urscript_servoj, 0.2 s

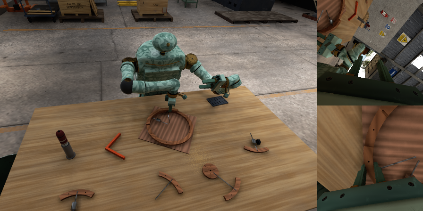R joints 118 13 -94 108 -118 104 -11, 465 3 798, 0 -1 -100, 95 -30 0, 22. L joints 75 36 -15 98 -80 87 48, 567 143 1065, -1 -100 0, 37 0 93, 44. Torso joints 116. Base. Camera 1309 -351 1631, -71 22 -66, 24 97 6
servoj([2.0558, 0.2300, -1.6345, 1.8896, -2.0531, 1.8238, -0.1851]) # right
rq_move(204) # right
servoj([1.3158, 0.6268, -0.2683, 1.7060, -1.3963, 1.5213, 0.8294]) # left
rq_move(154) # left
set_torso([0.116])
set_base([0.000, 0.000, 0.0000])

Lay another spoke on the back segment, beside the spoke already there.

servoj([2.0563, 0.2302, -1.6335, 1.8919, -2.0522, 1.8248, -0.1836]) # right
rq_move(178) # right
servoj([1.3160, 0.6267, -0.2682, 1.7057, -1.3962, 1.5215, 0.8286]) # left
